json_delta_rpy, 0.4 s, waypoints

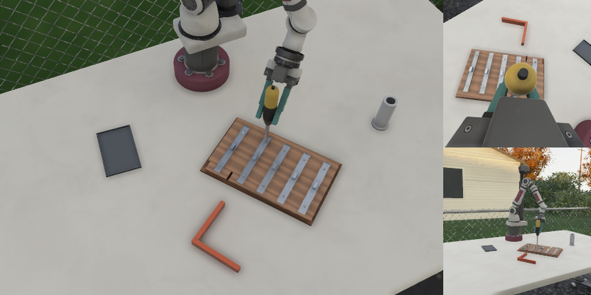R 336 38 144, 38 -49 -79, -79 -61 0, 33. Camera 942 -368 1071, -51 23 -83, 42 91 0

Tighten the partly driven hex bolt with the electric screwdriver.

{"arm": {"position": {"x": -0.3, "y": 0.5, "z": 4.9}, "rotation": {"roll": 0.2, "pitch": 0.2, "yaw": 0.0}, "grip": 0.00}}
